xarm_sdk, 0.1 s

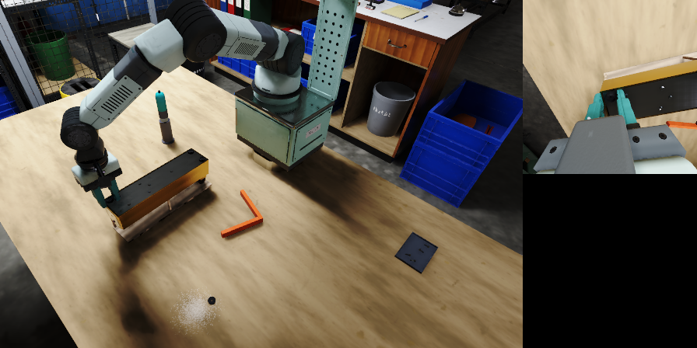R 580 -93 128, 0 0 -100, -100 0 0, 27. Camera 754 585 790, -55 -48 -68, -69 72 4
arm.set_servo_cartesian([580.2, -93.0, 128.3, 179.9, -0.1, -90.0])
arm.set_gripper_position(245)

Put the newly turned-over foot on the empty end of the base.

arm.set_servo_cartesian([580.1, -93.0, 128.2, 180.0, -0.1, -90.0])
arm.set_gripper_position(327)
